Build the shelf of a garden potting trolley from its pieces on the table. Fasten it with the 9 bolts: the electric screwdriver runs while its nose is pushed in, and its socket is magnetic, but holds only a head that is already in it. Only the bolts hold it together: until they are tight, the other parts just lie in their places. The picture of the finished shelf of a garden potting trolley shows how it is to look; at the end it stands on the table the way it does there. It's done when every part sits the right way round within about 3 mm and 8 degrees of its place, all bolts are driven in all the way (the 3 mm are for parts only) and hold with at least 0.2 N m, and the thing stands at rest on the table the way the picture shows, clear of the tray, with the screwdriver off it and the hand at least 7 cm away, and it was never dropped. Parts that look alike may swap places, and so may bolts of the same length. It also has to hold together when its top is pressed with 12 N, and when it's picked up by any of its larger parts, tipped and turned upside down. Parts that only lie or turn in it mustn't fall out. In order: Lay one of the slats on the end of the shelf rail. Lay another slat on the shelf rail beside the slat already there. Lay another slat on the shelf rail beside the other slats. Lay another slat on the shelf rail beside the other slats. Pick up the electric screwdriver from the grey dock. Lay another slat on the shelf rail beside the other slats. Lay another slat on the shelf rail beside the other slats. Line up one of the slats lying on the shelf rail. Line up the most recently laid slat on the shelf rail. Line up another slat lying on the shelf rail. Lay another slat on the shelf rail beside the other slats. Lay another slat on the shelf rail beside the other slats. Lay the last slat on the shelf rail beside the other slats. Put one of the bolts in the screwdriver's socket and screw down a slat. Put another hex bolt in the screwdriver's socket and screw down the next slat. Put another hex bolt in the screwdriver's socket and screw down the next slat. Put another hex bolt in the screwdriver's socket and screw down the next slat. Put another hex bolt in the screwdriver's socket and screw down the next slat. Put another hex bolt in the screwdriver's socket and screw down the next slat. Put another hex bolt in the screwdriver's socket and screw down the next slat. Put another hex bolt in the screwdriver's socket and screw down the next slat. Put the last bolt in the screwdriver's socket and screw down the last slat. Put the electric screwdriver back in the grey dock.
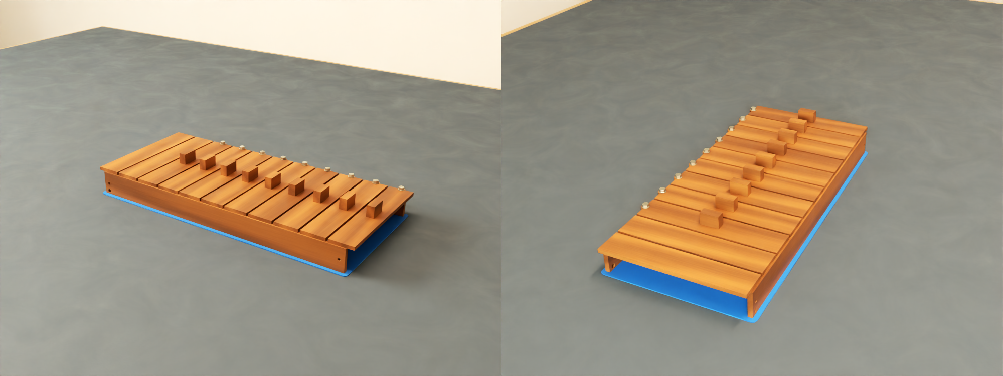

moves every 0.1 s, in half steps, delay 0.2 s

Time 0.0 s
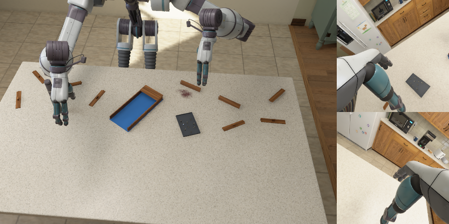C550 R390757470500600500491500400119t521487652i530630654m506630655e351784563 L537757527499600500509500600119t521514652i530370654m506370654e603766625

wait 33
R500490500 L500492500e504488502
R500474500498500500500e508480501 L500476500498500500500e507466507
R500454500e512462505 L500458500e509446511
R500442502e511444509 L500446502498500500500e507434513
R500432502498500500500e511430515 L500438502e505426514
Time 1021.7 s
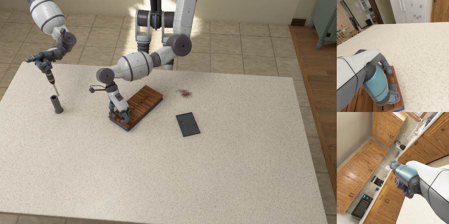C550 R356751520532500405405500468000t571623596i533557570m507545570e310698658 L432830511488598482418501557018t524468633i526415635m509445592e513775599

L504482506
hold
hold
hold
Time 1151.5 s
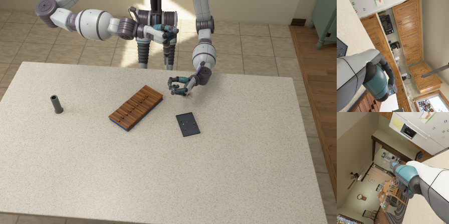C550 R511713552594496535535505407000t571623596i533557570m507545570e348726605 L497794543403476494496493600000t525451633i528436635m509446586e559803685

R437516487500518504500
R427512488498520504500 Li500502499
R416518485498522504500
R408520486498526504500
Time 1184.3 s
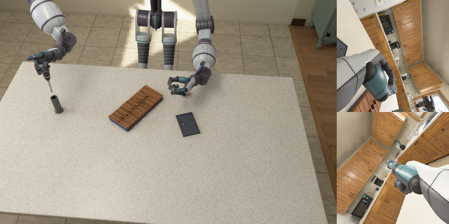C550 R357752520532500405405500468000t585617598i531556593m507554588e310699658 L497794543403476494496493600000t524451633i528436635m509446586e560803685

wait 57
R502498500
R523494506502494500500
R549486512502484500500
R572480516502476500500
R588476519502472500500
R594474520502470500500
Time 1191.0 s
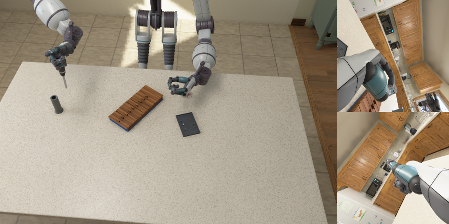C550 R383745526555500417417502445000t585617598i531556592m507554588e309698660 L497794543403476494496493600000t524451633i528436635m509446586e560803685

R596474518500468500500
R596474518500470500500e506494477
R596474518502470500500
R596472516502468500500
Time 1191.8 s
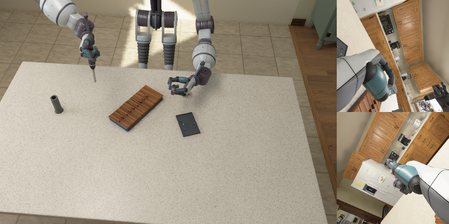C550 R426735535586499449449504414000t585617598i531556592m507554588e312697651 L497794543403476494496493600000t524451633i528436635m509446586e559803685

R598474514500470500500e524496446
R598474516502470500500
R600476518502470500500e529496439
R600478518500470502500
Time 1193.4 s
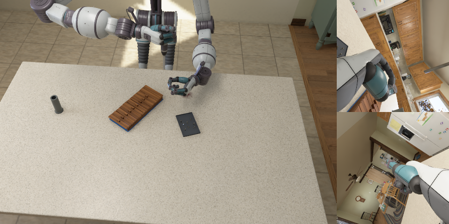C550 R511714552593496535535506407000t585617598i532555592m507553587e347723604 L497794543403476494496493600000t524451633i528436635m509446586e560803685

Re498496498
Re498494498
Re498492498
Re498492498
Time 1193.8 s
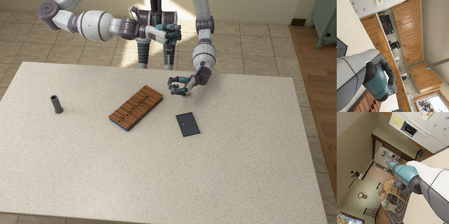C550 R514713553592495538538506408000t585617598i532555592m507553587e351730603 L497794543403476494496493600000t524451633i528436635m509446586e559803685

R500502500498500502500e498494498
Re498494498
Re498492498
Re498494498
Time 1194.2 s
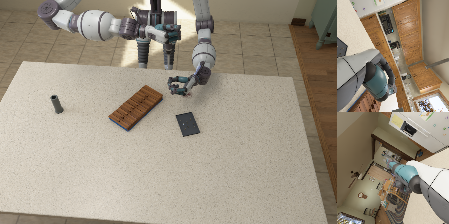C550 R514713553593495538538506408000t585617598i532555592m507553587e351730603 L497795543403476494496493600000t524451633i528436635m509446586e559803685

Re498496498
Re498494498
Re498492498
Re500494498
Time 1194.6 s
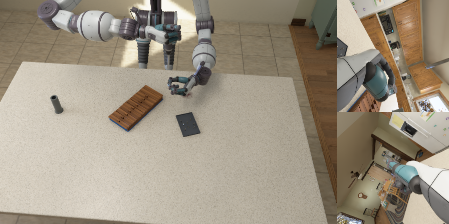C550 R514713553593495538538506408000t585617598i532555592m507553587e351730603 L497794543403476494496493600000t524451633i528436635m509446586e559803685

Re500494498
Re498494498
Re498494498
Re498494498
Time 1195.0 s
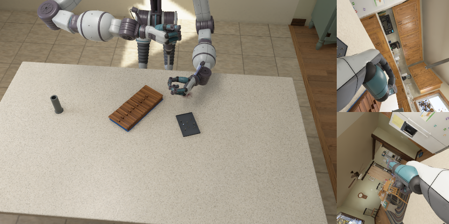C550 R514713553593496538538506408000t585617598i532555592m507553587e351730603 L497794543403476494496493600000t524451633i528436635m509446586e559803685

Re498494498
Re500494498
Re500494498
Rm500500496e500492498
Re498494498
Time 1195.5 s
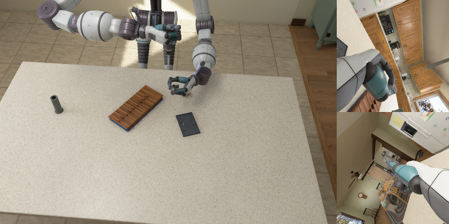C550 R514713553593496538538506408000t585617598i532555592m507553587e351730603 L497794543403476494496493600000t524451633i528436635m509446586e560803685

Re498494498
Re498494498
Re498492498
Re500494498
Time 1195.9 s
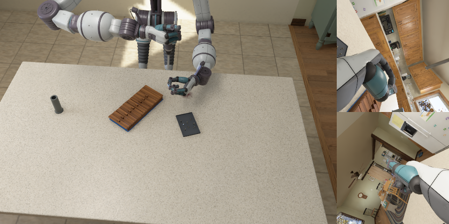C550 R514713553593495538538506408000t585617598i532555592m507553587e351730603 L497794543403476494496493600000t524451633i528436635m509446586e560803685

Re500494498
Re498494498
Re498494498
Re498494498
Re498492498
Re498494498
Re500494498
Re500494498
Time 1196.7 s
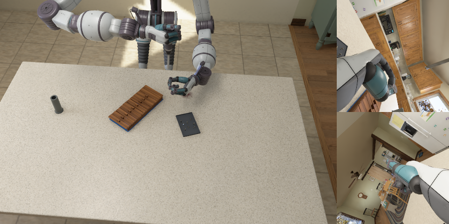C550 R514713553593496538538506408000t585617598i532555592m507553587e351730603 L497794543403476494496493600000t524451633i528436635m509446586e559803685

Re500494498
Re498494498
Re498494498
Re498492498
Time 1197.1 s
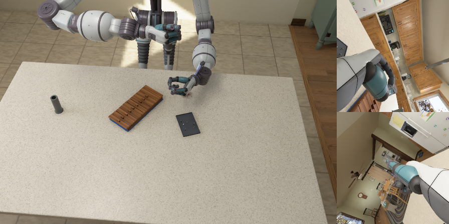C550 R514713553593496538538506408000t585617598i532555592m507553587e351730603 L497794543403476494496493600000t524451633i528436635m509446586e559803685

Re498494498
Re498494498
Re500494498
Re500494498
Re500494498
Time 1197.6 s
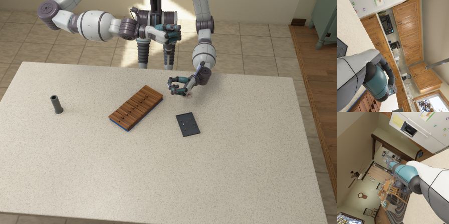C550 R514713553593496538538506408000t585617598i532555592m507552587e351730603 L497794543403476494496493600000t524451633i528436635m509446586e559803685

Re498494498
Re498492498
Re498494498
Re498494498
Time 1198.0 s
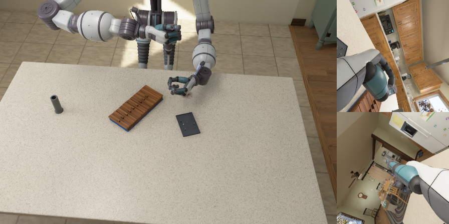C550 R514713553593496538538506408000t585617598i532555592m507552587e351730603 L497794543403476494496493600000t524451633i528436635m509446586e559803685

Re498494498
Re498492498
Re500494498
Re500494498
Re500494498
Re498494498
Re498494498
Re498494498
Re498492498
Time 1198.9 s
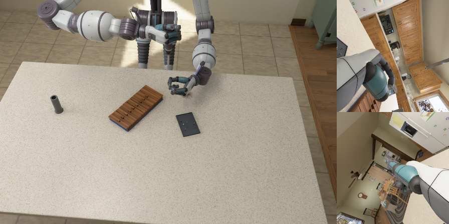C550 R514713553593496538538506408000t585617598i532555592m507552587e351730603 L497794543403476494496493600000t524451633i528436635m509446586e559803685

Re498494498
Re500494498
Re500494498
Re500494498
Re498494498
Re498494498
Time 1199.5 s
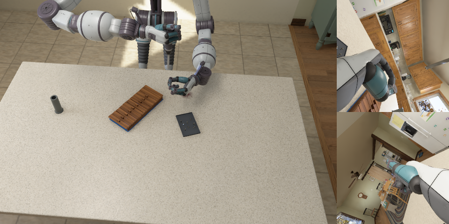C550 R514713553593496538538506408000t585617598i532555592m507552587e351730603 L497794543403476494496493600000t524451633i528436635m509446586e559803685

Re498492498
Re498494498
Re498494498
Re500494498
Re500492498
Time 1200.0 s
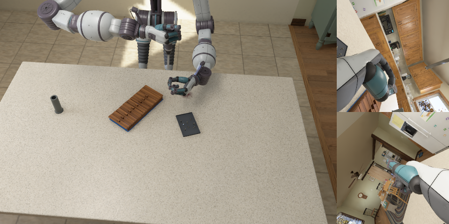C550 R514713553593496538538506408000t585617598i532555592m507552587e351730603 L497794543403476494496493600000t524451633i528436635m509446586e559803685

Re500494498
Re498494498
Re498494498
Re498494498
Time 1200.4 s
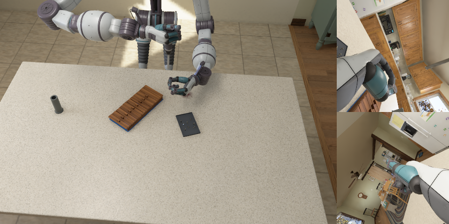C550 R514713553593496538538506408000t585617598i532555592m507552587e351730603 L497794543403476494496493600000t524451633i528436635m509446586e559803685

Re498494498
Re498494498
Re498492498
Re498494498
Re500494498
Re500494498
Re500494498
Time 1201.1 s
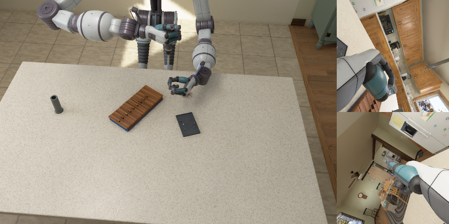C550 R514713553593496538538506408000t585617598i532555592m507552587e351730603 L497794543403476494496493600000t524451633i528436635m509446586e559803685

Re498494498
Re498494498
Re498492498
Re498494498
Re498494498
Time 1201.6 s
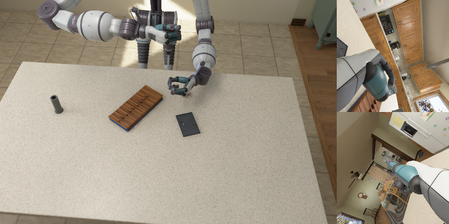C550 R514713553593496538538506408000t585617598i532555592m507552587e351730603 L497794543403476494496493600000t524451633i528436635m509446586e559803685

Re500494498
Re500492498
Re500494498
Re498494498
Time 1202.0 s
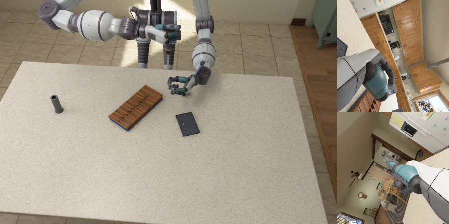C550 R514713553593496538538506408000t585617598i532555592m507552587e351730603 L497794543403476494496493600000t524451633i528436635m509446586e559803685

Re498494498
Re498494498
Re498494498
Re498494498
Re498492498
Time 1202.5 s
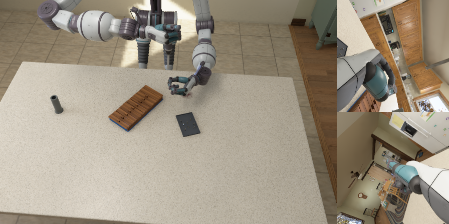C550 R514713553593496538538506408000t585617598i532555592m507552587e351730603 L497794543403476494496493600000t524451633i528436635m509446586e559803685

Re500494498
Re500494498
Re500494498
Re498494498
Re498494498
Re498494498
Re498492498
Re498494498
Re500494498
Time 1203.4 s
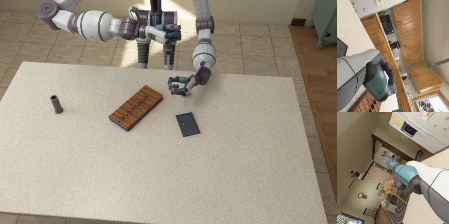C550 R514713553593496538538506408000t585617598i532555592m507552587e351730603 L497794543403476494496493600000t524451633i528436635m509446586e559803685

Re500494498
Re500492498
Re498494498
Re498494498
Re498494498
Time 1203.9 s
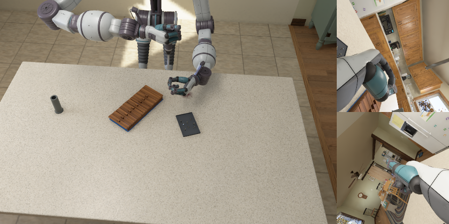C550 R514713553593496538538506408000t585617598i532555592m507552587e351730603 L497794543403476494496493600000t524451633i528436635m509446586e559803685

Re498494498
Re500494498
Re500494498
Re498492498
Re498494498
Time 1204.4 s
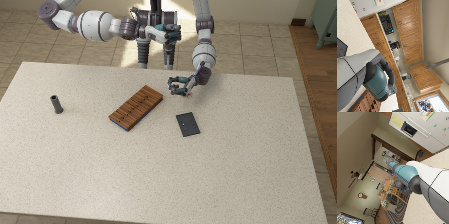C550 R514713553593496538538506408000t585617598i532555592m507552587e351730603 L497794543403476494496493600000t524451633i528436635m509446586e560803685

Re498494498
Re498494498
Re498494498
Re498494498
Re498494498
Re500492498
Re500494500
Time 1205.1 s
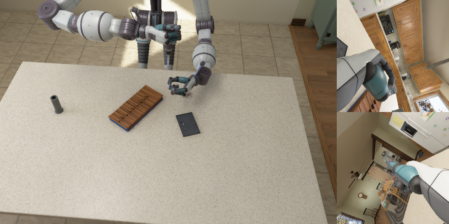C550 R514713553593496538538506408000t585617598i532555592m507552587e351730603 L497794543403476494496493600000t524451633i528436635m509446586e560803685

Re500494500
Re498494498
Re498494496
Re498494496
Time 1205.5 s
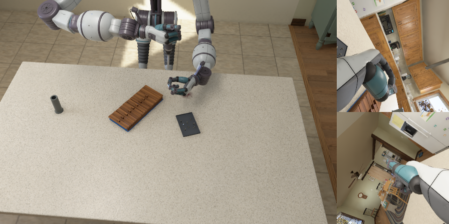C550 R514713553593496538538506408000t585617598i532555592m507552587e351730604 L497794543403476494496493600000t524451633i528436635m509446586e559803685

Re498492498
Re498492498
Re500494500
Re500496498
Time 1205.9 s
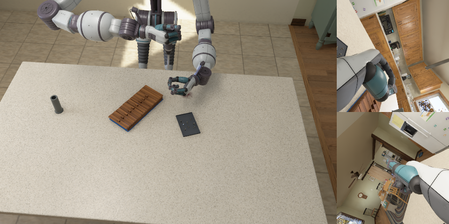C550 R514713553593496538538506408000t585617598i532555592m507552587e351730603 L497794543403476494496493600000t524451633i528436635m509446586e560803685

Re498494498
Re498494498
Re498492498
Re498492498
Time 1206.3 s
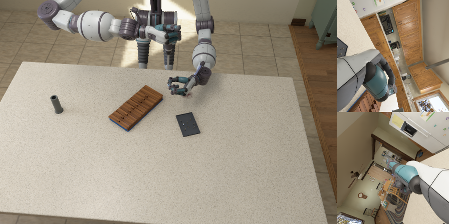C550 R514714553593495538538506408000t585617598i532555592m507552587e351730603 L497794543403476494496493600000t524451633i528436635m509446586e559803685

Re498494498
Re498494498
Re498494498
Re498494498
Re498494498
Re498494498
Re498494498
Re498494498
Re498494498
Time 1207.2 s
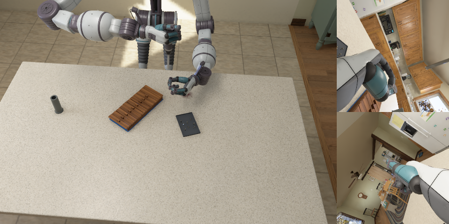C550 R514713553593496538538506408000t585617598i532555592m507552587e351730603 L497794543403476494496493600000t524451633i528436635m509446586e559803685

Re500494498
Re500494498
Re500494498
Re498494498
Re498492498
Re498492498
Re498494498
Re500494498
Re500494498
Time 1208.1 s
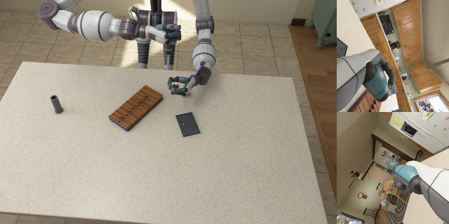C550 R514713553593496538538506408000t585617598i532555592m507552587e351730603 L497794543403476494496493600000t524451633i528436635m509446586e559803685

Re500494498
Re498494498
Re498492498
Re498492498
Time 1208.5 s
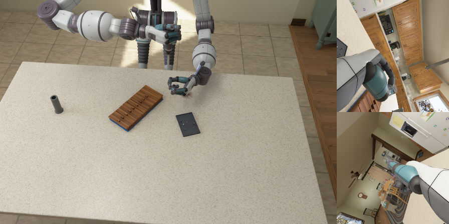C550 R514713553593496538538506408000t585617598i532555592m507552587e351730603 L497794543403476494496493600000t524451633i528436635m509446586e559803685

Re498494498
Re498496498
Re498494498
Re500492498
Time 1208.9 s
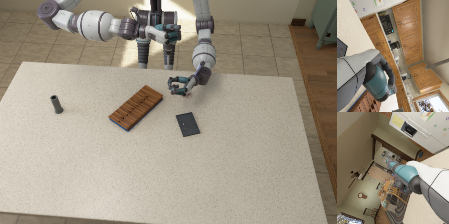C550 R514713553593496538538506408000t585617598i532555592m507552587e351730603 L497794543403476494496493600000t524451633i528436635m509446586e559803685

Re500494498
Re500494498
Re498494498
Re498492498
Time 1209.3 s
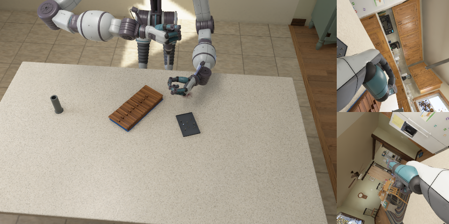C550 R514713553593496538538506408000t585617598i532555592m507552587e351730603 L497794543403476494496493600000t524451633i528436635m509446586e559803685

Re498494498
Re498494498
Re498494498
Re498494498
Re500494498
Re500494498
Re500494498
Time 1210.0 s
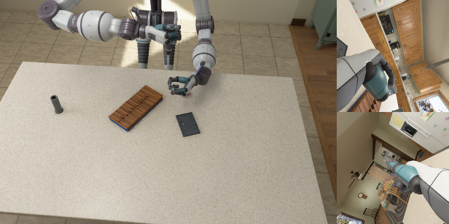C550 R514713553593496538538506408000t585617598i532555592m507552587e351730603 L497794543403476494496493600000t524451633i528436635m509446586e559803685

Re498494498
Re498492498
Re498492498
Re498494498
Re500496498
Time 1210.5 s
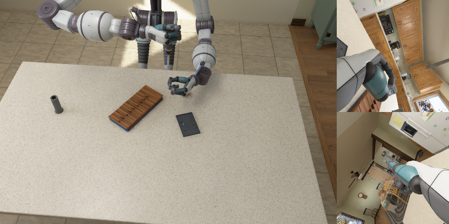C550 R514713553593496538538506408000t585617598i532555592m507552587e351730603 L497794543403476494496493600000t524451633i528436635m509446586e559803685

Re500494498
Re498492498
Re498494498
Re498494498
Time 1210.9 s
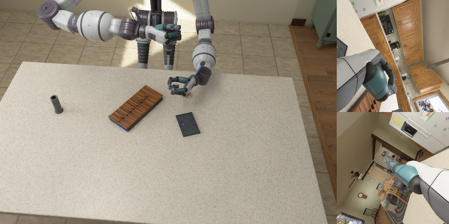C550 R514713553593496538538506408000t585617598i532555592m507552587e351730603 L497794543403476494496493600000t524451633i528436635m509446586e559803685

Re498494498
Re498494498
Re498494498
Re498492498
Re500492498
Re500494500
